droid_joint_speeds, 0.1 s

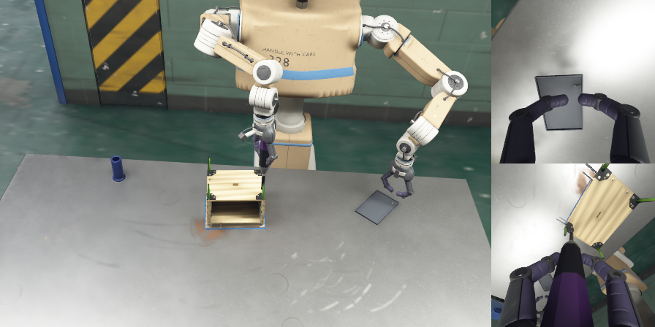R joints 112 3 -114 73 -72 31 -54, 435 -100 301, -5 6 -100, -82 -57 1, 26, tips 0 -26 145, 0 17 146. L joints 49 56 -73 97 -73 -24 -6, 313 379 52, 0 0 -100, 65 76 0, 13, tips 0 15 130, 0 -14 131. Torso joints 581. Base. Camera 1726 -138 1416, -75 -1 -66, -4 100 3

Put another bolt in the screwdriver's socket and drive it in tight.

[0.11, -0.05, -0.18, 0.01, 0.16, 0.15, 0.06, 0.91, 0.000, 0.000, 0.000, 0.000, 0.000, 0.000, 0.01, 0.00, 0.00, 0.01, -0.01, 0.00, 0.01, 0.89, 0.000, 0.000, 0.000, 0.000, 0.000, 0.000, -0.004, 0.000, 0.000, 0.00]
